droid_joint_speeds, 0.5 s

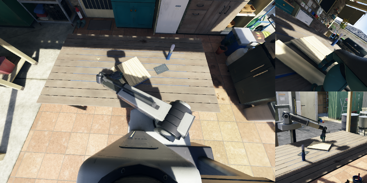R joints -56 68 171 -50 -90 119, 503 387 30, 20 -21 -96, 58 -76 29, 45, tips 15 18 122, 23 77 123, 7 78 123, -9 32 79, -18 32 70. Torso joints 690. Base. Camera 9 175 884, 36 1 -93, 3 -100 0

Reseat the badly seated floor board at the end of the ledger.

[0.00, -0.01, 0.002, 0.00, 0.01, 0.01, 0.51, 0.000, 0.000, 0.000, 0.000, 0.000, 0.000, 0.000, 0.000, 0.000, 0.000, 0.000, 0.000, 0.000, 0.000, 0.000, 0.000, 0.000, 0.000, 0.000]
